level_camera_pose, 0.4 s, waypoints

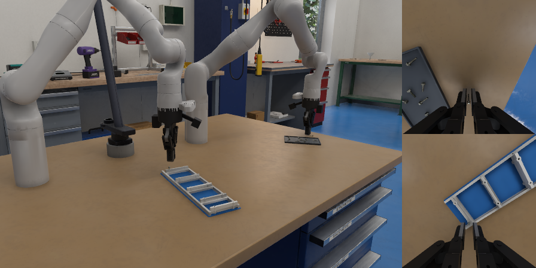R -91 332 995, 1 100 1, -11 1 -99, 14. L 493 377 1482, 0 100 0, 53 0 85, 8. Camera 408, 0 26 96, 100 -1 0
R477583499501600501489501401014 L623594621500600500553500585008

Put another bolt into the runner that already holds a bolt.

L624595620500600500553500585009
